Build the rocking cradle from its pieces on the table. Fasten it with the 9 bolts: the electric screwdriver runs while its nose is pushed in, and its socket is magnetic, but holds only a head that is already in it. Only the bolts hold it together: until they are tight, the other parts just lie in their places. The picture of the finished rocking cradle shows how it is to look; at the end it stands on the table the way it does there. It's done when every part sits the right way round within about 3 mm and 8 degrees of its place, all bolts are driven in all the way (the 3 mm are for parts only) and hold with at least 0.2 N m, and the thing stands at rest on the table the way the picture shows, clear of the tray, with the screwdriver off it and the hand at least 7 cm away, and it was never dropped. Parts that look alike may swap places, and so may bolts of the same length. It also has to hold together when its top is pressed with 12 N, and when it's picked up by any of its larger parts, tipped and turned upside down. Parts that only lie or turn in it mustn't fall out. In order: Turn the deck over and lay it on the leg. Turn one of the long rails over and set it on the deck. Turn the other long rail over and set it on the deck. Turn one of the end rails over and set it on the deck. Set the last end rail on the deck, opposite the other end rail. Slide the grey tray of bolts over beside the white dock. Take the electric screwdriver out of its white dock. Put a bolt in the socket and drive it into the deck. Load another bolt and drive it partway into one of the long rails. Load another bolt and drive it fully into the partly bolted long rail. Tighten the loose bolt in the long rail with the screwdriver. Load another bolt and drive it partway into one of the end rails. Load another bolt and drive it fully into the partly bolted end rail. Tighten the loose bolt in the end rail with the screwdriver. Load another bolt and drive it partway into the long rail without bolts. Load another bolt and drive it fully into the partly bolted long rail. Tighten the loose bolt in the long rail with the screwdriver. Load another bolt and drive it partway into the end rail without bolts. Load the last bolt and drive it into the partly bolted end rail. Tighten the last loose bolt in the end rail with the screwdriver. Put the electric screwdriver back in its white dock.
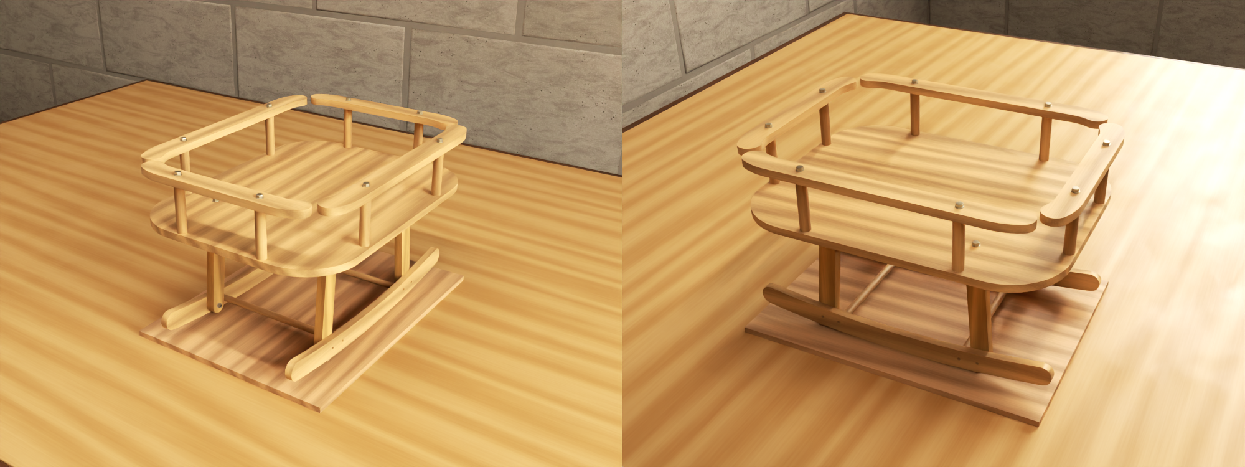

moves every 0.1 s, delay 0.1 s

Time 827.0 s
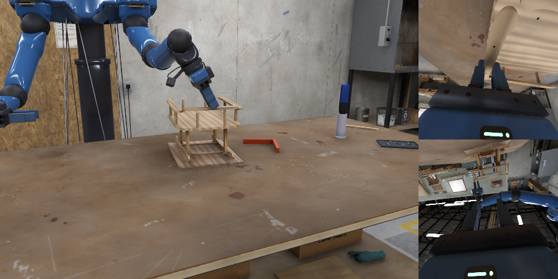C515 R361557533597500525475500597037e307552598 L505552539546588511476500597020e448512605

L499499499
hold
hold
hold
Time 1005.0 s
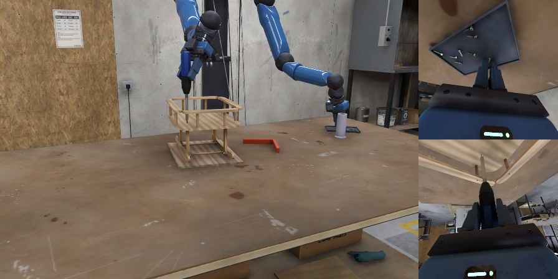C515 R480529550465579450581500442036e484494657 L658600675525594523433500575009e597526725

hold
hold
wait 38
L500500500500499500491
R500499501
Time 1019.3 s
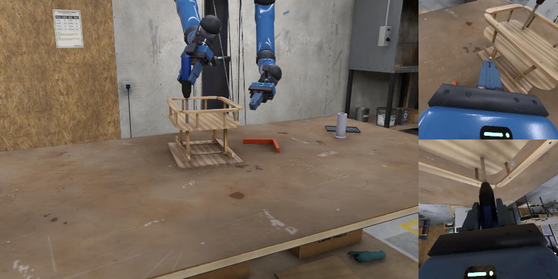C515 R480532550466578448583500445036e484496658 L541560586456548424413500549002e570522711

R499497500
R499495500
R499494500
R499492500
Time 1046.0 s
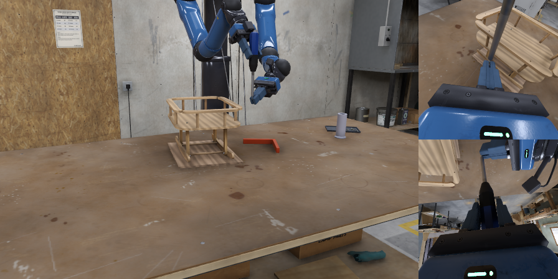C515 R542513583535579449582500557036e494511675 L541554586444548433423499564002e573519706

hold
hold
R500494501 L503501504
R500489500 L507503508
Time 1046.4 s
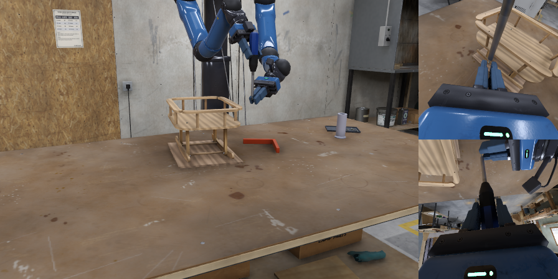C515 R542513583535579449582500557036e494510674 L542554586444548432423500564009e574519706

R496484502500501500500 L515500511498501497500
R489483504500503500500 L523494513496503493500
R480484508499506500500 L533494513494505487500
R470487514499509500500 L543499513492506480500
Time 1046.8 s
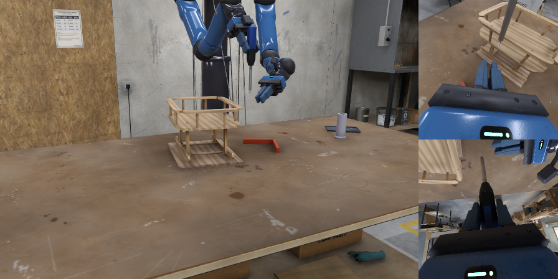C515 R537506585532579447585500552036e493510674 L552553591447551432426512567009e577522712

R463492518500511500500 L549503513491507476500
R460497520500512500500 L551505513491508475500
R465505518500511500500 L552507515493509474500
R475514514500508500500 L553508517494509474500
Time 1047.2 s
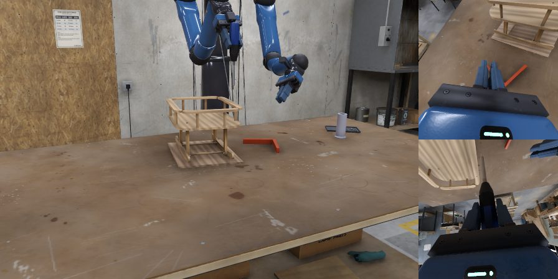C515 R520505592523578442593500537036e488516679 L575556598459560431446545571009e582525717

R485517509500505500500 L552508519495509474500
R494516505 L550508521497509474500
R499510503 L550507521498510474500
R500504502 L552506522499510474500
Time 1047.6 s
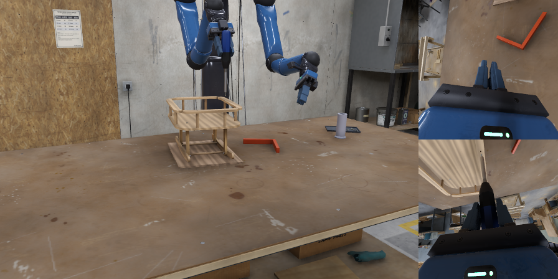C515 R516513595521578442594500533036e485521685 L598559607475570433480564574009e586527722

L551506523501510475500
R499499500 L548507525502511476500
L547507527503512476500
L546507530505511477500
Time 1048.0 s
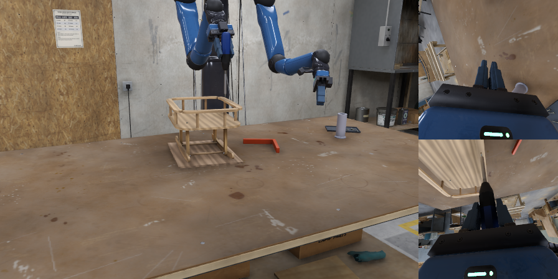C515 R516513595521578442594500533036e485521685 L620563619491578438518563576009e589528726

L544507532506511478500
L543510534507511479500
L542511535508511480500
L541512536510512481500
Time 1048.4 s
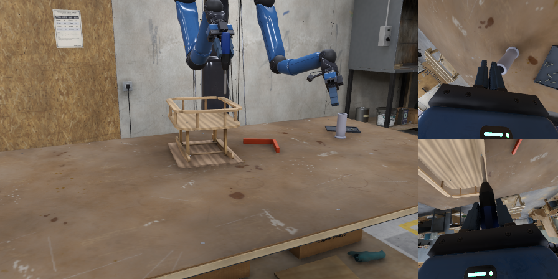C515 R516513595521578442594500533036e485521685 L639567634507584447549544575009e591529731

L538512536510512482500
L533514537511511484500
L531521537511510485500
L529528536511510486500
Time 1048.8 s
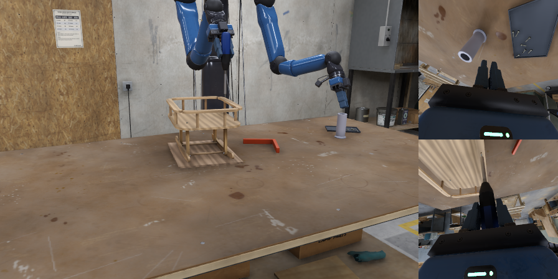C515 R516513595521578442594500533036e485521685 L655574651520589459570517569009e592531736

L524534530510509490500
L516539522507506493500
L508536513504503496500
L501529506502501498500
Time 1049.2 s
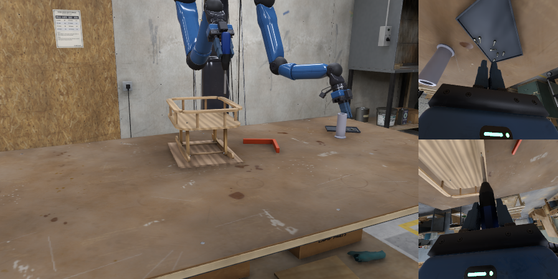C515 R516513595521578442594500533036e485521685 L662590661525591467578501563009e592531739

L498517502
L498506501
L499500500500500500500
L500499500
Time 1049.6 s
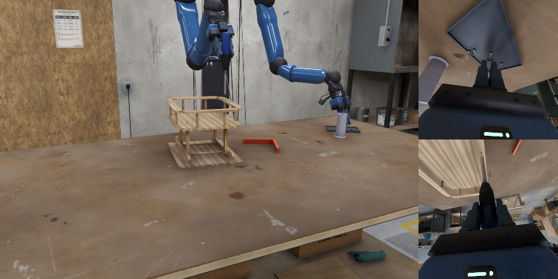C515 R516513595521578442594500533036e485521685 L662595661526591467578500562009e592531739

hold
hold
hold
hold
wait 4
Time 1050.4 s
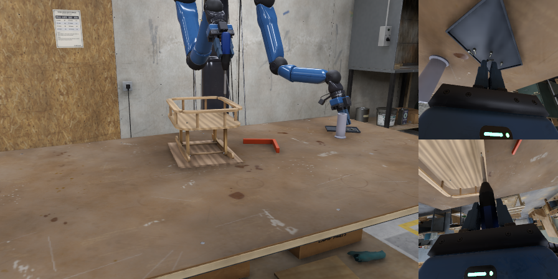C515 R516513595521578442594500533036e485521685 L662595661526591467578500562009e592531738

hold
hold
hold
hold
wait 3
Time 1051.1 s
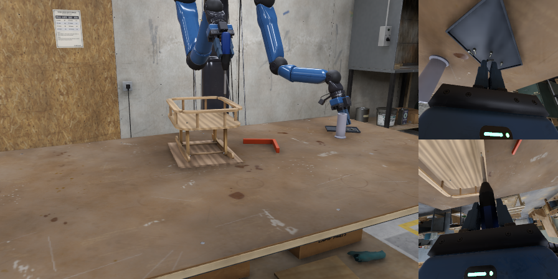C515 R516513595521578442594500533036e485521685 L662595661526591467578500562009e592531738

hold
hold
hold
hold
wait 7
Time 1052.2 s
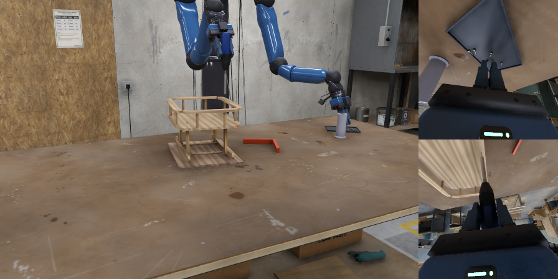C515 R516513595521578442594500533036e485521685 L662595661526591467578500562009e592531738

hold
hold
hold
hold
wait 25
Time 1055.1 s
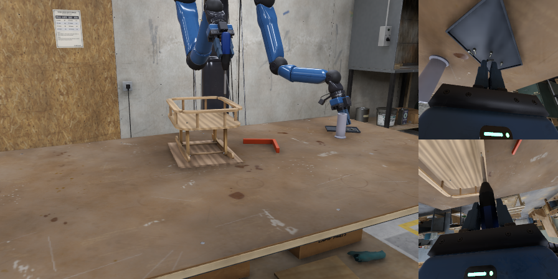C515 R516513595521578442594500533036e485521685 L662595661526591467578500562009e592531738

hold
hold
hold
hold
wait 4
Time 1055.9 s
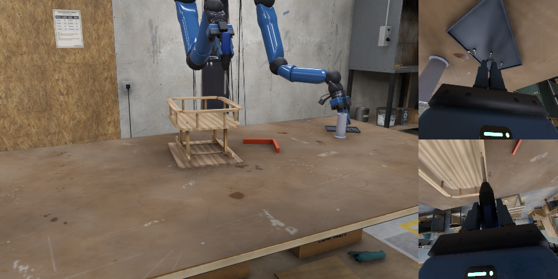C515 R516513595521578442594500533036e485521685 L662595661526591467578500562009e592531738

hold
hold
hold
hold
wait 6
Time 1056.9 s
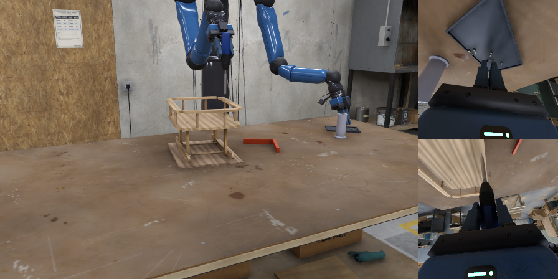C515 R516513595521578442594500533036e485521685 L662595661526591467578500562009e592531738

R500499501 L500501501
R500500501 L500504501
L500506501
R500500501 L500506501
